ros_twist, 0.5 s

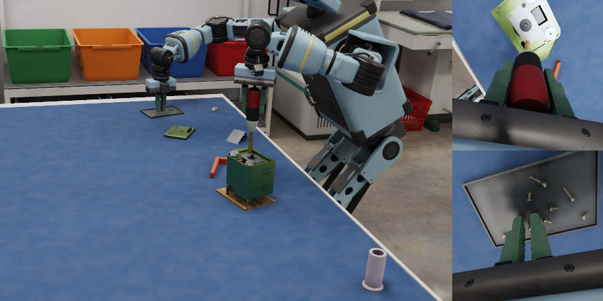R 606 -315 24, 0 -1 -100, -98 -20 0, 9. L 514 442 266, 0 0 -100, 86 -50 0, 37. Base. Camera 1136 2005 807, -31 -88 -37, -95 31 5

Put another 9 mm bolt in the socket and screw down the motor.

right_twist: {linear: {x: -0.001, y: 0.001, z: -0.021}, angular: {x: 0.00, y: 0.00, z: 0.00}}
right_gripper: {position: 0.009}
left_twist: {linear: {x: 0.000, y: 0.000, z: 0.000}, angular: {x: 0.00, y: 0.00, z: 0.00}}
left_gripper: {position: 0.000}
cmd_vel: {linear: {x: 0.000, y: 0.000}, angular: {z: 0.000}}
